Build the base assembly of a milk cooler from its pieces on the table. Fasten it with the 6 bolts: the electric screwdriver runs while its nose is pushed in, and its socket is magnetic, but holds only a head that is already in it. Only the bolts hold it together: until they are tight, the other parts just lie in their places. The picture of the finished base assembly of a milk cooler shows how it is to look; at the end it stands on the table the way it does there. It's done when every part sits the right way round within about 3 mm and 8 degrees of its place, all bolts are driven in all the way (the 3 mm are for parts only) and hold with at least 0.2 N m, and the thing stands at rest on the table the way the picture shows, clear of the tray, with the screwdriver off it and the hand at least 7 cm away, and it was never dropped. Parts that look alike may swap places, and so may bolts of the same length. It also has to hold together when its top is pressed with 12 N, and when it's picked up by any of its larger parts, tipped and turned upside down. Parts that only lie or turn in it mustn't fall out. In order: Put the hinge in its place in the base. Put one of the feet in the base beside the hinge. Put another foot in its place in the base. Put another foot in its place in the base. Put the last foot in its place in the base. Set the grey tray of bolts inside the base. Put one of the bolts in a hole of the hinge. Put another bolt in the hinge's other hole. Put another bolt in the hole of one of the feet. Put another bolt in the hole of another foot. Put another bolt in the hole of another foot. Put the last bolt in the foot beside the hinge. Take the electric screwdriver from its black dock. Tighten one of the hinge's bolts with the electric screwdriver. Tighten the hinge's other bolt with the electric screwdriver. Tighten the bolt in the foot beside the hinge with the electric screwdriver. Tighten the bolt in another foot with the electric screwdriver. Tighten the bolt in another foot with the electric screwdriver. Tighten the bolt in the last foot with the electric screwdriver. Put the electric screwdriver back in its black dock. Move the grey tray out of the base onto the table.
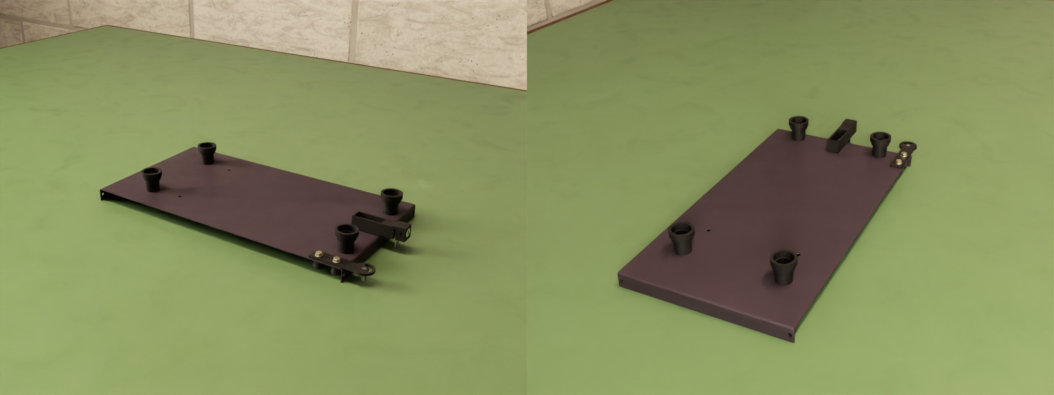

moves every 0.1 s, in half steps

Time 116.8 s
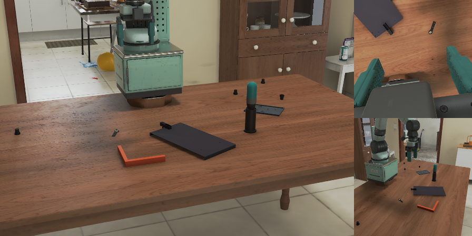C520 R463585658500600500406500467094e460488730

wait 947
R500498500
R496492502500504500500
R492494506500510500460
R481530513500516500460
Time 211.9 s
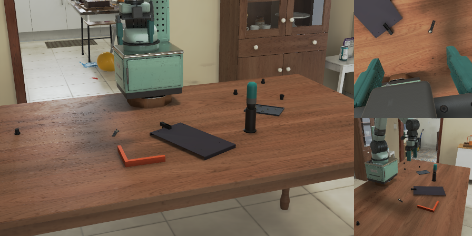C520 R463584659500600500405500470094e460488731

R473574520500518500460
R468600523500516500460
R465608523500516500460
R465608520500514500462
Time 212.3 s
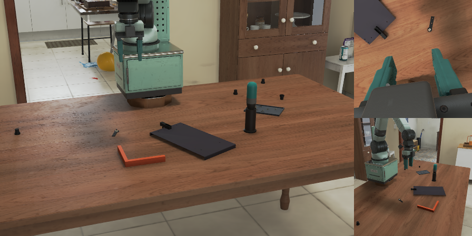C520 R456603663500600500402500482049e459490724

R468606520500512500500
R471604520500512500500
R473602520500512500500
R472602518499512502500
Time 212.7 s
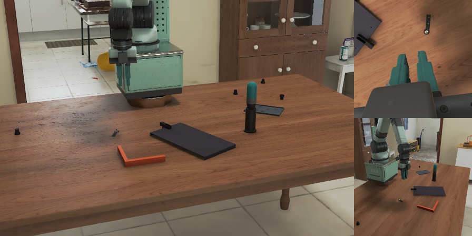C520 R450626667500600501400500492016e456498709

R470606517499512502500
R472608515500512500500
R476606516500512500500
R476602514498514499500
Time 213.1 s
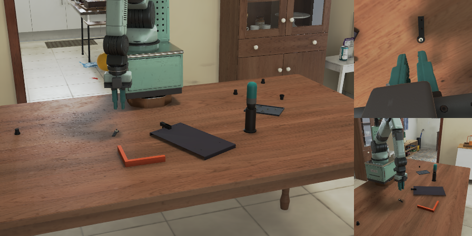C520 R444649671500600501400500501016e449512693

R474598512498514499500
R482582509500512500500
R492556504499508502500
R499532502
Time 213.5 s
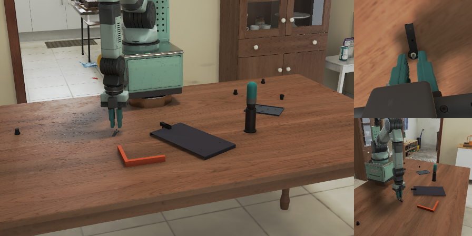C520 R441667673500600500400500509016e442527682

R500510500500502500500
hold
hold
hold
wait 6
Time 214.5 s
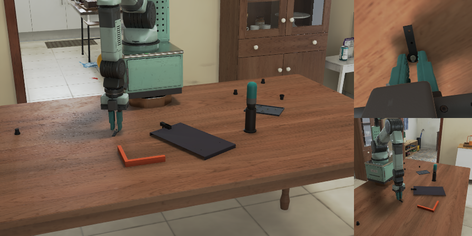C520 R441668673500600500401500510016e442528682

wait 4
R500502500
R500506500
R500510497499500502500
R500508497
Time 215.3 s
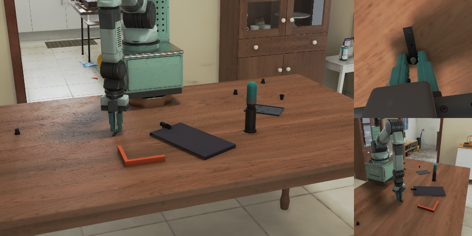C520 R441669673500600500401500510016e442529681

hold
hold
R500500500500500500484
hold
hold
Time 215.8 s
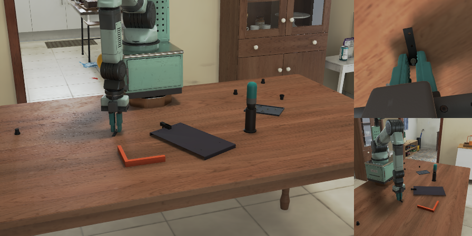C520 R441670673500600500401500510007e442530681

hold
hold
hold
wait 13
R500492500500502500500
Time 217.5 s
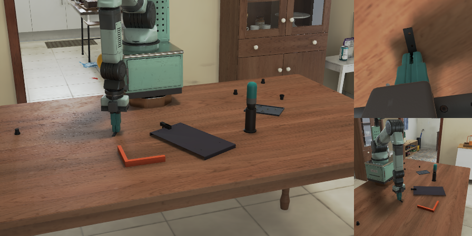C520 R441669673500600500401500510003e442530681

R501480498500508500500
R504474495500518500500
R507476495500528500500
R509484492500534500500
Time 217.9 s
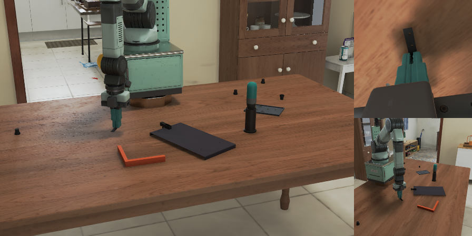C520 R442664672499600500403500526003e444525683

R512488489500538500500
R513492485500538500500
R513494482500538500500
R514498483500538500500
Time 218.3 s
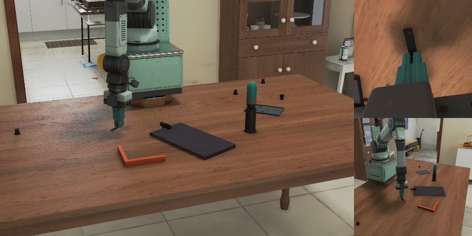C520 R444663668499600500415499552003e449524683

R514500483500538500500
R515504482500538500500
R514504480498538499500
R511506483498536499500
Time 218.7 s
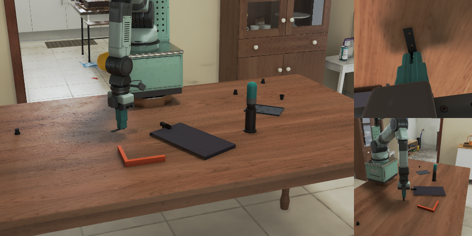C520 R447664664500600500433500574003e454525682

R510510485500538500500
R510514488500536500500
R507516488500534500500
R505518491500526500500
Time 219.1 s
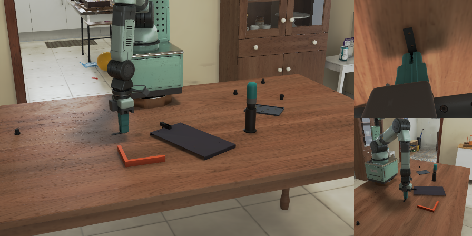C520 R449666662500600500452500588003e457528680

R504520495500516500500
R500514497
R498508499500502500500
hold
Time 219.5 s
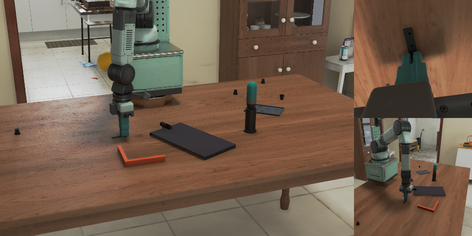C520 R449669661500600500459500591003e457531678

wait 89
R500500500500500500514
R500500500500500500513
hold
hold
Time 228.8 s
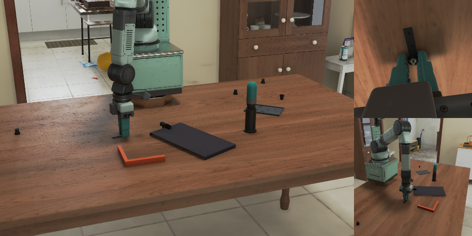C520 R449669661500600500459500591016e457531678

R500496500
R499482502499500504500
R499470502495500512500
R498470499491500521500
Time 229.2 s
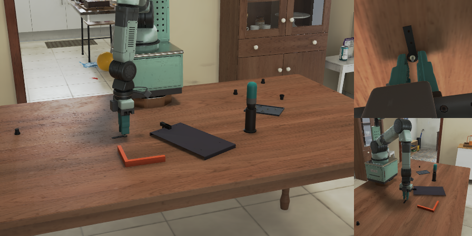C520 R449666661496600499459500591016e461528680

R497476497487500528500
R495482496484500531500
R494488498485500534500
R493496499483500536500
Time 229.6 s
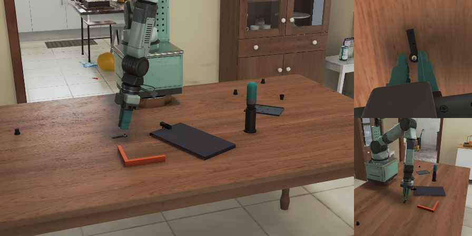C520 R448662661474596489459500591016e480527683

R494500498483500536500
R493506496485500534500
R495512496487498531500
R498520499489498522500
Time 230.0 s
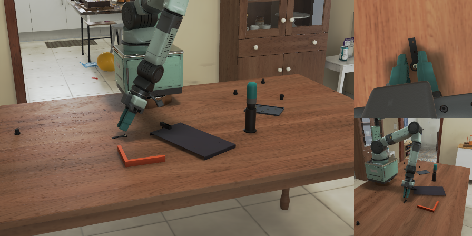C520 R447663660452585478459500591016e504538688

R500524500493500515500
R500516500
R501506498
hold
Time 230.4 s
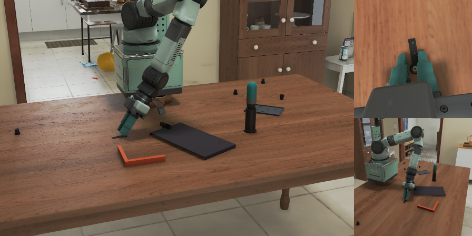C520 R447666660447581476459500591016e511546689

hold
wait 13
R500502500
R500506500500498500500
R500506500500498500484
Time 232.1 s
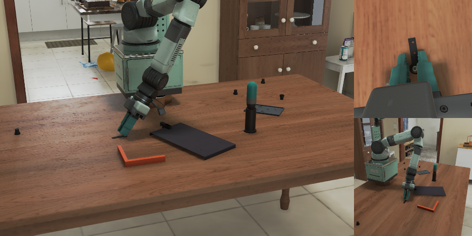C520 R447667660447581475458500591016e511546689

hold
hold
hold
hold
hold
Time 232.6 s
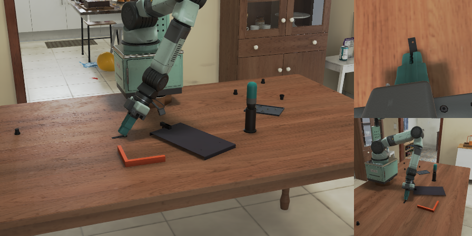C520 R447667660447581475458500591003e510546688

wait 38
R500498500
R500486500501500496500
R503476500506498489500
R506476499511496481500
